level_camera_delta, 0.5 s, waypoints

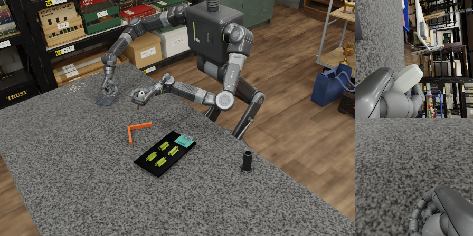R -427 1103 1649, 52 78 -35, -82 33 -47, 0, tips 18 40 105, 20 53 107, 7 45 63, -10 43 56, -22 42 51. L -286 901 1363, -94 -32 -9, 7 -45 89, 0, tips 35 -64 102, 20 -39 66, 5 -38 66, -9 -34 62, -22 -32 59. Base. Camera 1155, -3 61 79, 100 5 0

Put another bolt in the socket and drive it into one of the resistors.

R533493454484492464500t502511493i501490494m500500500r500500500l500500500 L399518562524517515500t500499500i501491493m499490493r499493493l500490489 B500500500
